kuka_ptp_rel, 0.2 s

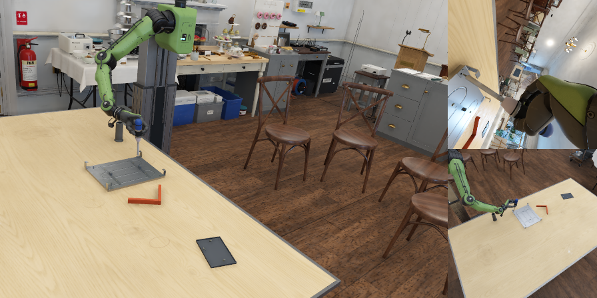R joints -24 48 71 40 -35, 421 -484 913, 90 -36 -25, 38 92 6, 25, tips 16 27 124, 23 67 125, 6 67 125, -10 43 56. Torso joints 825. Base. Camera 1862 -1502 1657, -60 69 -40, 70 70 15

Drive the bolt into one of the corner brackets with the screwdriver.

PTP_REL {A1 0.56, A2 -0.71, A3 -0.94, A4 0.68, A5 -0.35}
GRIP(10.3)
